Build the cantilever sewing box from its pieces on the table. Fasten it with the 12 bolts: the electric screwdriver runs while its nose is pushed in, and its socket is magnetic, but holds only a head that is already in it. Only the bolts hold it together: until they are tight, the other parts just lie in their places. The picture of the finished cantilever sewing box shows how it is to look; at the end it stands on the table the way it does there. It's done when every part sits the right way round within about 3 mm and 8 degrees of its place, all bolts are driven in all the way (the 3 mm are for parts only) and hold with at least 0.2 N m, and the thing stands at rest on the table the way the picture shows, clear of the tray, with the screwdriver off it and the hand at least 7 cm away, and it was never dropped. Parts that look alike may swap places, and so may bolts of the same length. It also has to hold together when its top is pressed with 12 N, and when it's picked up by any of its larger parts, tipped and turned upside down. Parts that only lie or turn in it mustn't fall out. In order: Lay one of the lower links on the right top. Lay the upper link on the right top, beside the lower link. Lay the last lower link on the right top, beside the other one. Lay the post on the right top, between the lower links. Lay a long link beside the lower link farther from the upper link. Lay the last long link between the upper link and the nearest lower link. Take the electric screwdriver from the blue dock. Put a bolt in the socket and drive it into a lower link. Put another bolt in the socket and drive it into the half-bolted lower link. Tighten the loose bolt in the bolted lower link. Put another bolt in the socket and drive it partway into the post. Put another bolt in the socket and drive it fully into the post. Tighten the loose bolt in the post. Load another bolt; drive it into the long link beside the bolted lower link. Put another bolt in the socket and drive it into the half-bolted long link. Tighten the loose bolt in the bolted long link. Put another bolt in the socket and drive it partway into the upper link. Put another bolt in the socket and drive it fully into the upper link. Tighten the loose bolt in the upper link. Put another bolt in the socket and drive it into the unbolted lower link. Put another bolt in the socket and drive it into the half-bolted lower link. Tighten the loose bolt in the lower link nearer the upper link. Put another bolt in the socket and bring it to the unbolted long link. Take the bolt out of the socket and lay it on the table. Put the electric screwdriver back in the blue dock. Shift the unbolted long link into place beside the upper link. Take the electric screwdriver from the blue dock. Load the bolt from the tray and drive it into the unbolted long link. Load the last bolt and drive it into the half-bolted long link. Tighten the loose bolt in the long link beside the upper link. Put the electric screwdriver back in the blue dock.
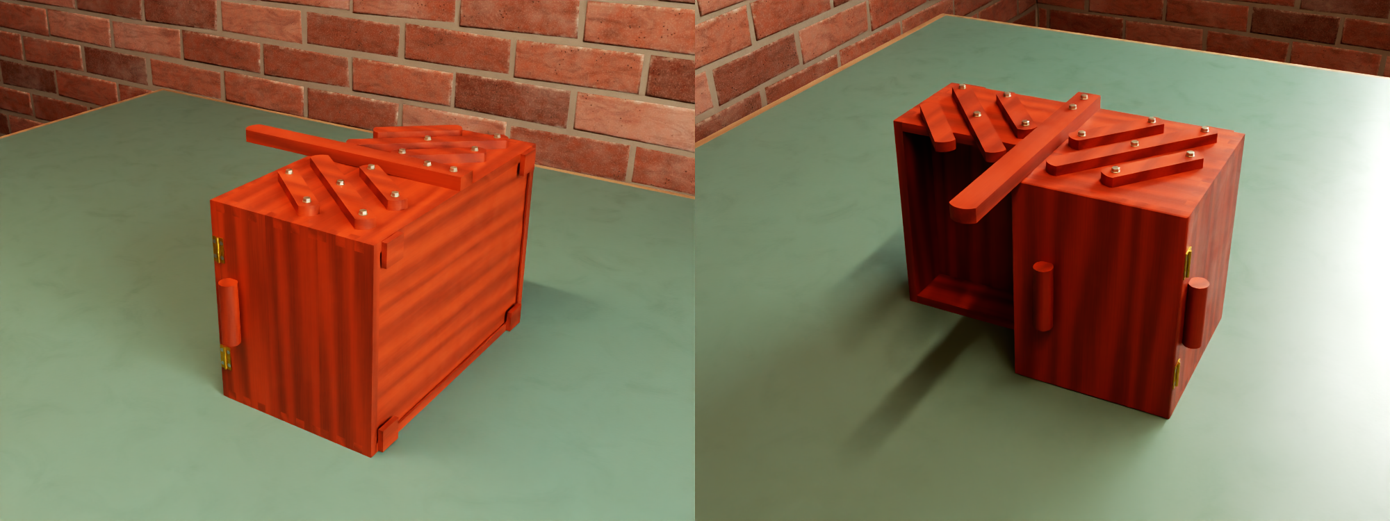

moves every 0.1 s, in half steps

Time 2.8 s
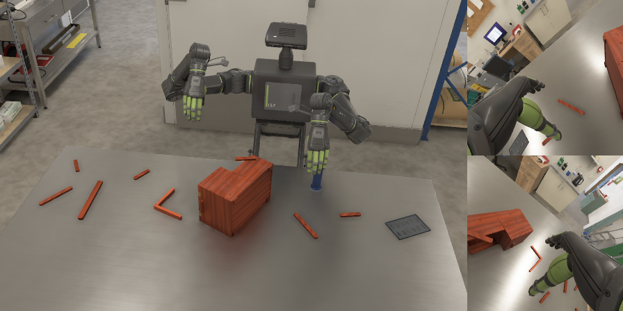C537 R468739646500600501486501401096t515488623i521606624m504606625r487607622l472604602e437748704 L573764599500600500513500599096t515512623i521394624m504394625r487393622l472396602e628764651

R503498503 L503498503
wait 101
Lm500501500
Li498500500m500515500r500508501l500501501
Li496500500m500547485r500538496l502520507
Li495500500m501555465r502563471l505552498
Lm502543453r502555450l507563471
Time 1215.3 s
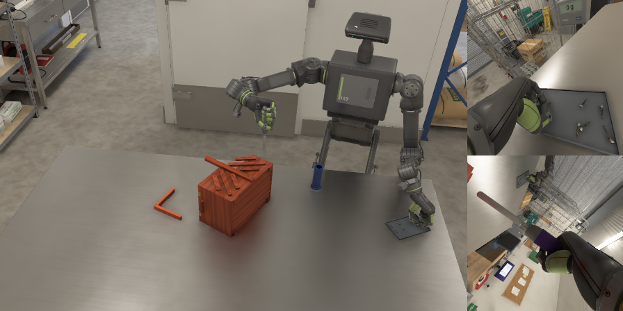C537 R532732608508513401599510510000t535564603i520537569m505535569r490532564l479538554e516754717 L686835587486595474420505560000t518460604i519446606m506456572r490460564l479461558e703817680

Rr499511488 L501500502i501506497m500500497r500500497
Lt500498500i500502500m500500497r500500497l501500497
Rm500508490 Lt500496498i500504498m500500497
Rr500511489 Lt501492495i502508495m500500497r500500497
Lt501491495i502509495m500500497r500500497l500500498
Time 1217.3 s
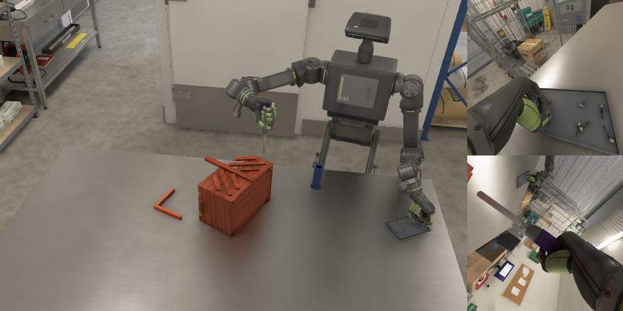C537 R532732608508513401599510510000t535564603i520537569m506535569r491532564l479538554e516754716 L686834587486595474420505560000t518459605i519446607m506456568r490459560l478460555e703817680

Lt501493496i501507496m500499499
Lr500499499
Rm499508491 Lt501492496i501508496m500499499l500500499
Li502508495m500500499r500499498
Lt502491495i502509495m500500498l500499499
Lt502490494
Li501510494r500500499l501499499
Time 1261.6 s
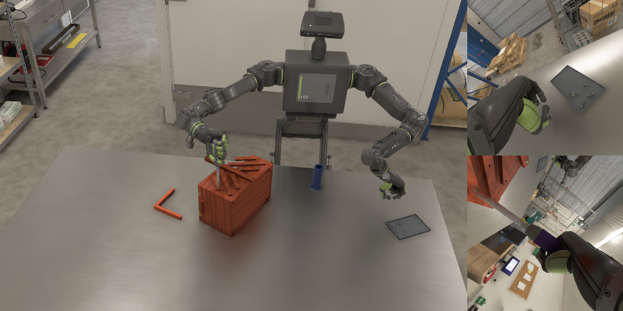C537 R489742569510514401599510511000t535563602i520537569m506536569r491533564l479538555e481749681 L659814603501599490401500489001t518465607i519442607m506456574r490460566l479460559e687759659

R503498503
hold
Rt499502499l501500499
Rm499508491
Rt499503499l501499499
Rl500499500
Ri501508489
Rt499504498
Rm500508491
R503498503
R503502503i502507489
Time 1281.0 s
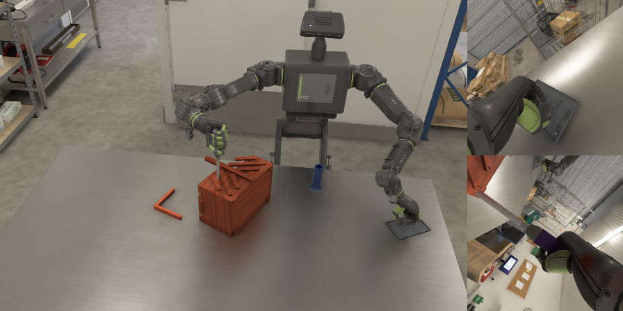C537 R489731568510513401599510511000t535563603i520537569m505536569r491533564l479538555e482743679 L670828582499599489401501517001t518465607i519442607m506456574r490460566l479460559e682763658

L501502494
L501504494500500497500e482496491
Rl501500500 L501504494
L499502493499500498500
Rm501508490 L501502492499500498500
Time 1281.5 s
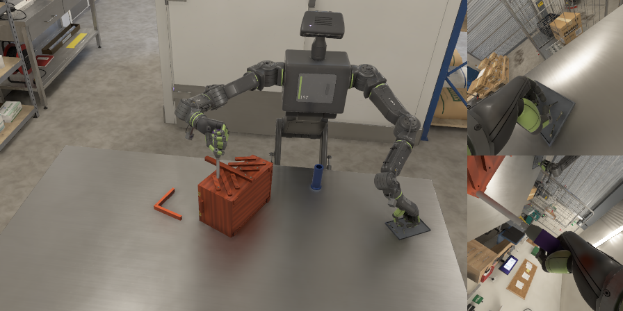C537 R489731568510513401599510511000t535563603i520537569m505536568r491533564l479539555e482743679 L669830580500599490401502517001t518465607i519442607m506456574r490460566l479460559e678763656

L499502493
Rl501499500 L501502494499500498500
L501502494
L501504494499500498500
L501506494
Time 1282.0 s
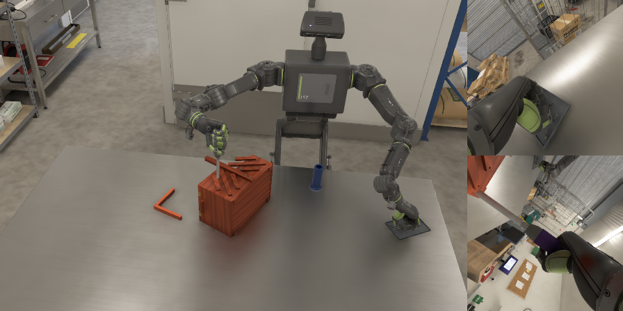C537 R489731568510513401599510511000t535563603i520537569m506536568r491533564l480538554e482743679 L669831578502599489401504517001t518465607i519442607m506456574r490460566l479460559e675764655

Rm500508491 L500506497
L502506499
L501506502
L501506502
L501504502
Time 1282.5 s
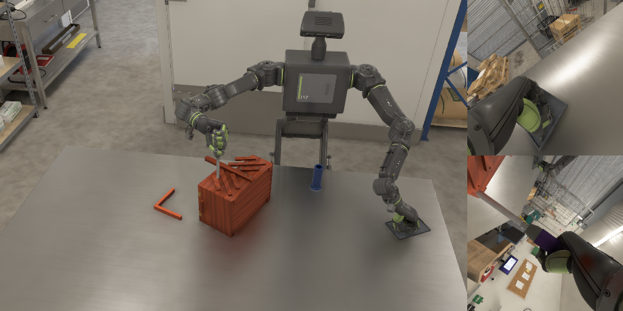C537 R489731568510513401599510511000t535563603i520537569m506536569r491533564l480538554e482743679 L669833577502599489402504517001t518465607i519442607m506456574r490460566l479460559e673765655

Rm499508491 L501504504
L501502504
L503502503
Rl500501500 L501498502
hold
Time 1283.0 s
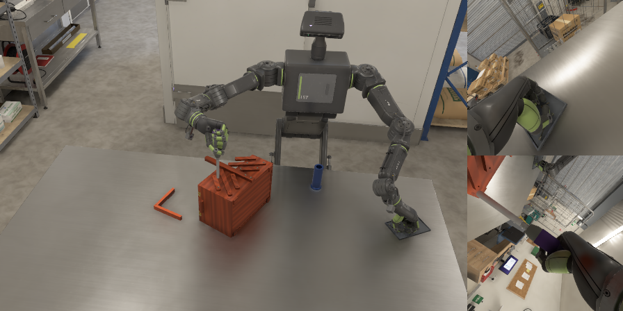C537 R488731569510513401599510511000t535563603i520537569m505536569r491533564l479538554e482743679 L669834577502599489402504517000t518464606i519442607m506456574r490460566l479460559e673766655

hold
hold
Rr499510488
Rl501500500
Rm500508491
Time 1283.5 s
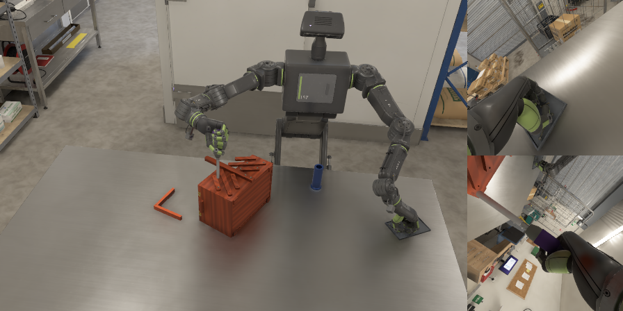C537 R489731568510513401599510511000t535563603i520537569m505536569r491533564l479539554e482743679 L669834577502599489402504517000t517464606i519442607m506456574r490460566l479460559e673766655

L503498503
Rl501499500
hold
Rm501508491 L503500503500502497500
Ri501508489
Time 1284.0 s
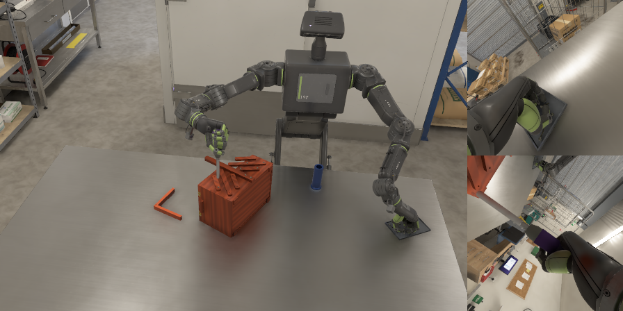C537 R489731568510513401599510511000t535563603i520537569m505536569r491532563l479538554e482743679 L669834577502599489402504517000t517465606i519442607m506456574r490460566l479460559e673766655

L503502503t500498499i500502499m500500499r500499499l500500499
Lt501495498i501505498m500500497r500500497l500500497
Lt501494497
Li501504498m500500497r500500497l501500497
Lm500500497r500500497l501499498
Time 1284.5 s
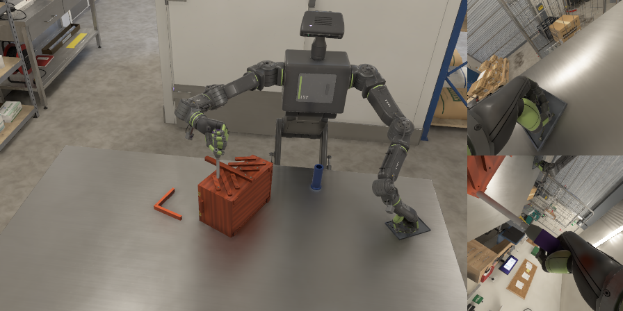C537 R489731568510513401599510511000t535563603i520537569m506536569r491532563l479538554e482743679 L669835577503599489402505518000t518460604i519446606m506456571r491460563l479460556e673766655

Rr500511489 Lt500499500i500501500m500500497l501499498
Rm500508490l500501501 Li500502500m500500497r500500497l500500498
Lt500498500m500500497r500500497l500500498
Ri502507489 Lt500497499i500504499m500500497l500500498
Lt500496499m500500497r499499497l500499498
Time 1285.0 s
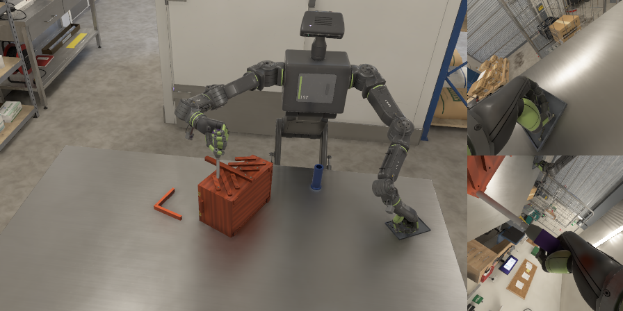C537 R489731568510513401599510511000t535563603i520537569m506536568r491533564l479539555e482743679 L669834577503599489402505518000t518460605i519446606m507456566r491460559l479460553e673766655

Rm499508491l501500500 Li501504498m500500497
Lt500495498i501504498m500499498
Li501505498m500499498r500499499l500499499
hold
Lr500499499
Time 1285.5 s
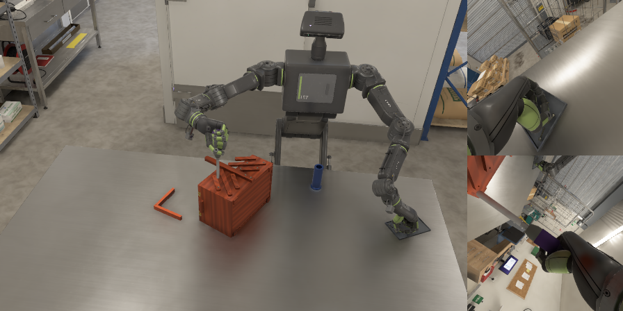C537 R489731568510513401599510511000t535563603i520537569m505536569r491533564l479539555e482743679 L669834577503599489402505518000t518459605i519447607m507455563r490458556l478458551e673766655

Rl500499499 Lr500499499
Lr500498499
Ri501507489
Rr499510489
hold
Rm500508490
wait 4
L503498503
Rm501508491l500500501 L503496503
L503488503
L501478502
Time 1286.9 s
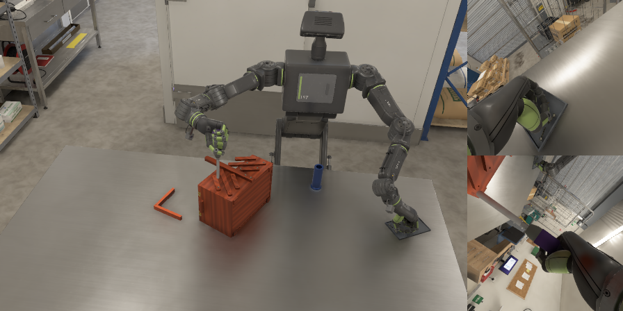C537 R489731568510513401599510511000t535563603i520537569m506536568r491533564l479538555e482743679 L669834577503599489402505518000t518460605i519447607m507455563r490457556l478458551e673765655

L501468504500508500500
L502458509503518500500
Rl500501500 L504462515502532499500
Rm500508491 L502476519503546497500
Ri501508489 L503492523505554496500
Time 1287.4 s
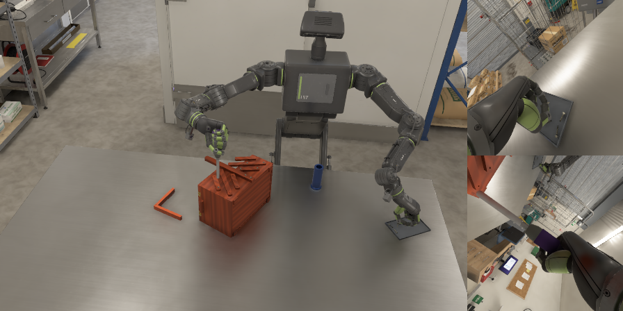C537 R489731568510513401599510511000t535563603i520537569m506536569r491533564l479538555e482743679 L669826579502599490409506540000t518460605i519447607m507455563r490457556l478458551e685761659

L503496523505556496500e558484532
Rl501500499 L502498524503556497500
Rm499508491 L501496523503556497500
L502498522505554496500
Rl500499500 L502498522505554496500
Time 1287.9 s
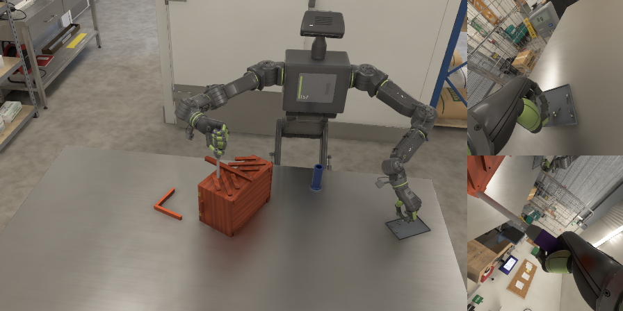C537 R489731568510513401599510511000t535563603i520537569m505536569r491533564l479538554e482743679 L669825585502600493441507581000t518460605i519447607m507455563r490457556l478458551e700758668

L501500523503554497500
L501500523503554497500e534482532
L502498522503556497500
L501496520504556499500
L502500522506554498500
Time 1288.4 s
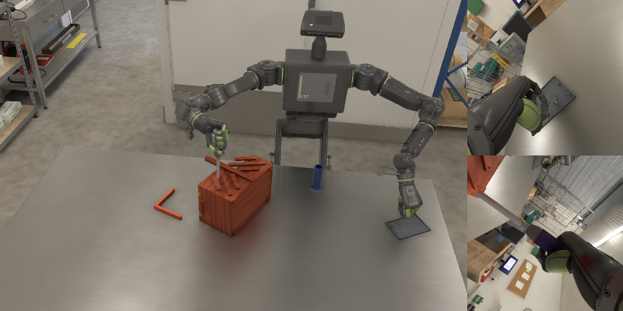C537 R489731568510513401599510511000t535563603i520537569m505536569r491533564l479538554e482743679 L669826591502600496489504599000t518460605i519447607m507455563r490457556l478458551e709754677

Rm500508490 L502500522503554497500
L502498522503556497500
L503498523504556499500
L502498522504556499500
Rm501508491 L501498523504556499500
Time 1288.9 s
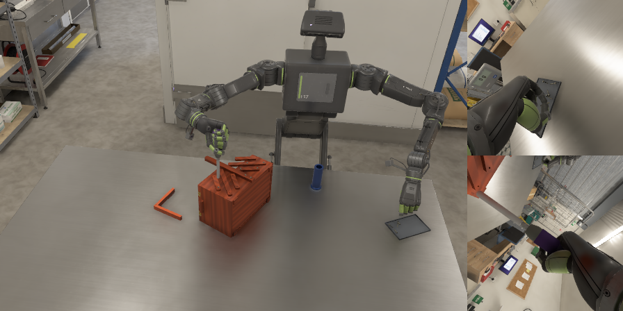C537 R489731568510513401599510511000t535563603i520537569m505536568r491533563l479538554e482743679 L670826596503600498535501594000t518460605i519447607m507455563r490457556l478458551e713751682

Ri501507488 L501500523504556499500
L501500523504556499500t501495498
Rl500501500 L501498523504556499500
L499498521504556502500
L498498523504556502500i501505497
